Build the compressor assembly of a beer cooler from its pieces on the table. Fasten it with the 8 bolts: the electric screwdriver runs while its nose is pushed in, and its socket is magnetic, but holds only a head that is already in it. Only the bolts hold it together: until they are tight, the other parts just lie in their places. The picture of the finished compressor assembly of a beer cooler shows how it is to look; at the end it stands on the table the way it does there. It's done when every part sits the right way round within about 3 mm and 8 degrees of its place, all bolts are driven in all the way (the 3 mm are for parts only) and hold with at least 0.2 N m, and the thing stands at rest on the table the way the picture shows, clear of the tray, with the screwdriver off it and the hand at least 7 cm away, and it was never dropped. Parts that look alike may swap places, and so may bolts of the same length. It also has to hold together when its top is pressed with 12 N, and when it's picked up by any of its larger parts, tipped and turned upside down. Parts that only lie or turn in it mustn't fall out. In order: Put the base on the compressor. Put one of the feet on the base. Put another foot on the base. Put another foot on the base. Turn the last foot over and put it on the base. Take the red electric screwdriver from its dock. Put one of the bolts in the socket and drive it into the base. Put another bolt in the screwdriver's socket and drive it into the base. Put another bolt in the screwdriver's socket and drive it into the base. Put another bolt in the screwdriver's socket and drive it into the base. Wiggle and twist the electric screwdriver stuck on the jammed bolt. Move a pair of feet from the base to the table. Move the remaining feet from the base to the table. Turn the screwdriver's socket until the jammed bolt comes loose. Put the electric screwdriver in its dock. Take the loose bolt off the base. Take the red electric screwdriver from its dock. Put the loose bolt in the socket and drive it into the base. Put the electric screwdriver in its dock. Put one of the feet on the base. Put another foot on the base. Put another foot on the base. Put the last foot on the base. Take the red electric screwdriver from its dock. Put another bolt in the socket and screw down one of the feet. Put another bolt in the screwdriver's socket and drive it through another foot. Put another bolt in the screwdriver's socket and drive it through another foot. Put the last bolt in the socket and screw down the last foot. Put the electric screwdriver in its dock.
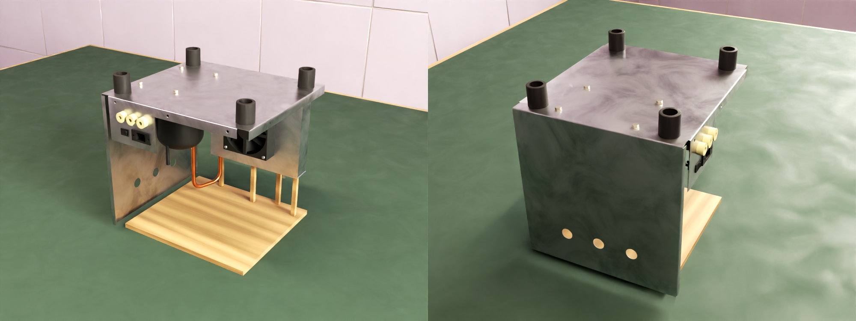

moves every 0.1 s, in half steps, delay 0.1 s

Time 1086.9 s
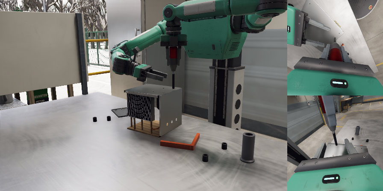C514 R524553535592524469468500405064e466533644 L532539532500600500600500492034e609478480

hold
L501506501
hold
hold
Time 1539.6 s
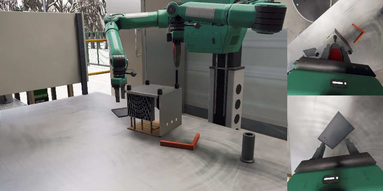C514 R466594599500600499477499403070e453486675 L537532538500600500496500400034e608492480

R501494499500470500500e500510500 L504466502
R503494497500466500500e501518504 L503476500e497490500
R503494497500466500500
R503494497500464500500 L501494501
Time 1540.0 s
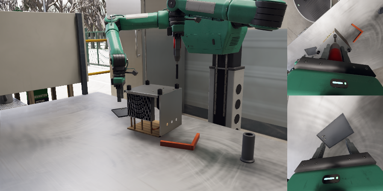C514 R466593598500600499498499400070e453487676 L537528538500600500496500400034e608489480

R504496499500464500500
R503492497500464500500
R503492497501464501500
R503492497501464501500
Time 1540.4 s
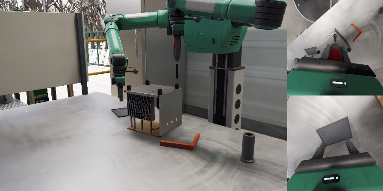C514 R467592598500600500526500403070e453486675 L537529538500600500496500400034e608489480

R503492497500464500500
R503494497499464499500
R503494497500464500500
R501494499500466500500
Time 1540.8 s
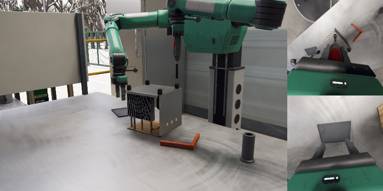C514 R467591597500600500554500416070e453486674 L537529538500600500496500400034e608489480

R503494497500470500500
R503496500500478500500e499494490
R503496500499484501500
R503498500499492501500
